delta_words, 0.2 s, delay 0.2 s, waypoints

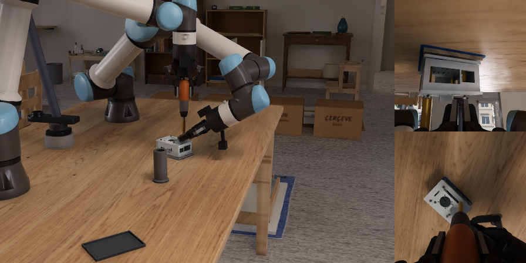R -44 306 1613, -2 100 0, 100 2 8, 34. L -39 450 1571, -82 51 26, -30 0 -95, 4. Camera 524, 0 27 96, 100 0 0

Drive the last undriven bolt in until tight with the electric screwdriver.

R right 1 up 1 ccw 39 close 34 L right 0 tipaway 0 open 3
